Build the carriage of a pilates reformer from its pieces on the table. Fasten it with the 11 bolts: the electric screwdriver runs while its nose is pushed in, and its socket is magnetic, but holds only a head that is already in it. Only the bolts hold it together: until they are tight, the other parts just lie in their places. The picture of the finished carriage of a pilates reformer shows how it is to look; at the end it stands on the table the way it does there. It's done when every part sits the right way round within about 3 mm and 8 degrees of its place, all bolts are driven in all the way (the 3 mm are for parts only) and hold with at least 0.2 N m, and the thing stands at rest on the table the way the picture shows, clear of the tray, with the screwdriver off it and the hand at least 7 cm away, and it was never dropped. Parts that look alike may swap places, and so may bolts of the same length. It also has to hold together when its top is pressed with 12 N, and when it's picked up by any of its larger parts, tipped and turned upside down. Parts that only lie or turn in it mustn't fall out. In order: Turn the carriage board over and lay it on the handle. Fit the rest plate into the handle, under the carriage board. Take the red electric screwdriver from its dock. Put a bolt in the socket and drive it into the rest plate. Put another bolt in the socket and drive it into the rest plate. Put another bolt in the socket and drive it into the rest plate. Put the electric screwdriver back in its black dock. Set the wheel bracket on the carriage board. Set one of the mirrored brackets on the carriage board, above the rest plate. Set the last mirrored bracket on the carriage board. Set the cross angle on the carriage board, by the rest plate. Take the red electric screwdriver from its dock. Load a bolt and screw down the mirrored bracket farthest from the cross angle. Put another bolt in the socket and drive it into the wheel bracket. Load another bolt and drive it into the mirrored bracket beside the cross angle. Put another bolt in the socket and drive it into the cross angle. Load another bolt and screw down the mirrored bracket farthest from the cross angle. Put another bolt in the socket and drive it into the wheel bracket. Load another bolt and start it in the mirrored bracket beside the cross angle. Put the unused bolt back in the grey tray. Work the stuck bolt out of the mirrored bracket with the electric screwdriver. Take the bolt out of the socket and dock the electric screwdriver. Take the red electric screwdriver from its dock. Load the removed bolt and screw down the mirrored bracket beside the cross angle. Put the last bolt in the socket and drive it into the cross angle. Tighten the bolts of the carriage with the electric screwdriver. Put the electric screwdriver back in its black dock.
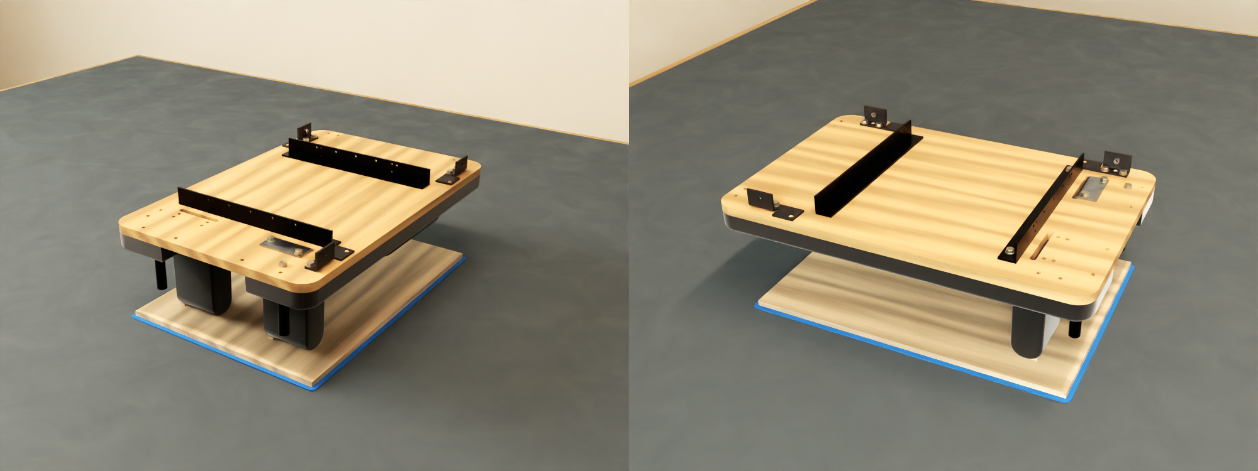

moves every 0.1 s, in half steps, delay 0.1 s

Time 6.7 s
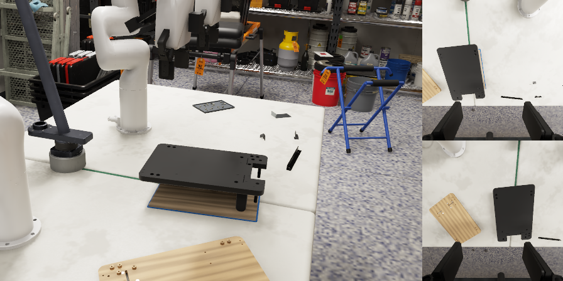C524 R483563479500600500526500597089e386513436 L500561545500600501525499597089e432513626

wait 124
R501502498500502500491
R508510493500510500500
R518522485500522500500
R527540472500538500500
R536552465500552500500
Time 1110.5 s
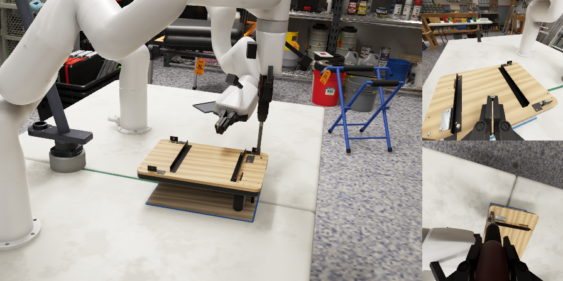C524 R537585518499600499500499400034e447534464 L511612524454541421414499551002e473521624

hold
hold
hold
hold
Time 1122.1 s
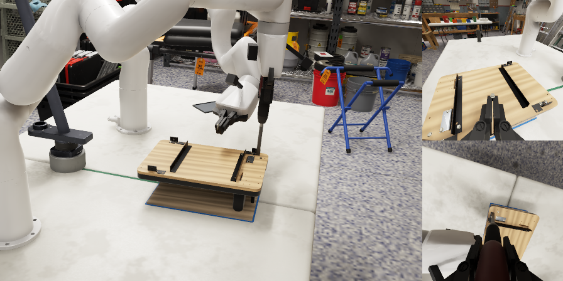C524 R537586519499600498500498400034e448535465 L511612524454541421414499551002e473521624

hold
R503514499
hold
R500516500
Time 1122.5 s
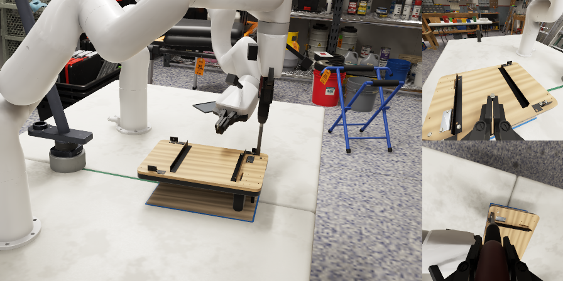C524 R538586518499600499500499400034e448535465 L511612524454541421414499551002e473521624

R500516500
hold
hold
hold
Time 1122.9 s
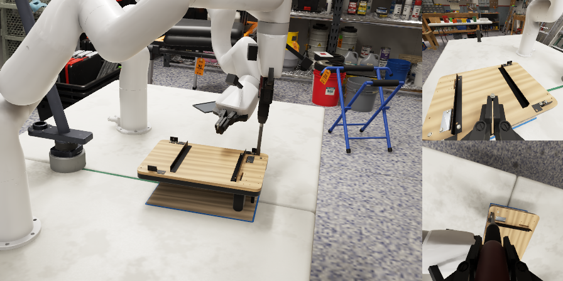C524 R537586518499600499500499400034e448535465 L511612524454541421414499551002e473521624

hold
hold
R501512498
R500506500
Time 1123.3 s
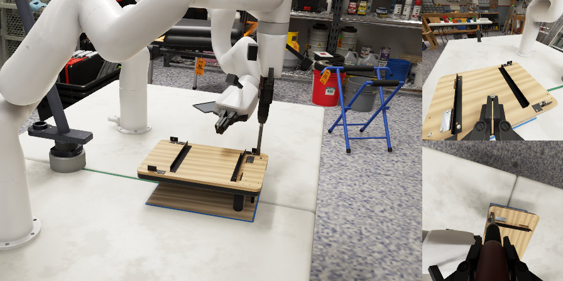C524 R537586519499600499500499400034e448535465 L511612524454541421414499551002e473521624

R501500498
R500498500
R500500500
hold
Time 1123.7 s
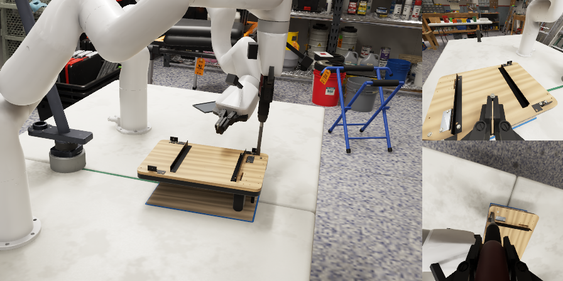C524 R537585518499600499500499400034e448535465 L511612524454541421414499551002e473521624

hold
hold
hold
hold
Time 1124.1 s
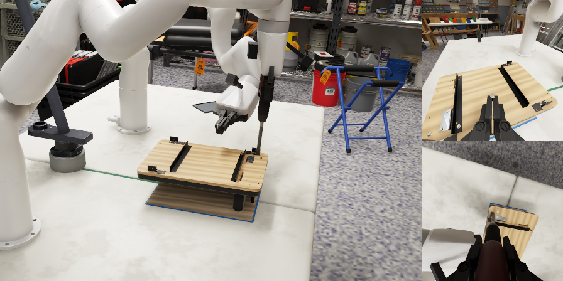C524 R537585518499600499500499400034e448535465 L511612524454541421414499551002e473521624

hold
hold
hold
hold
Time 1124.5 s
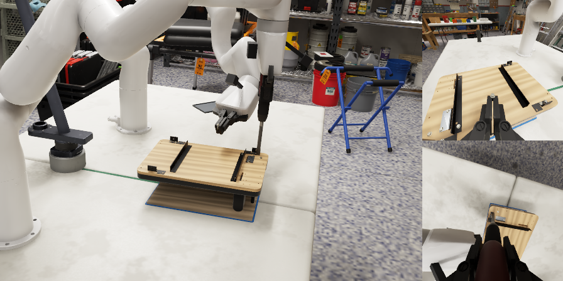C524 R537585518499600498500498400034e448535465 L511612524454541421414499551002e473521624

hold
hold
hold
R500506500
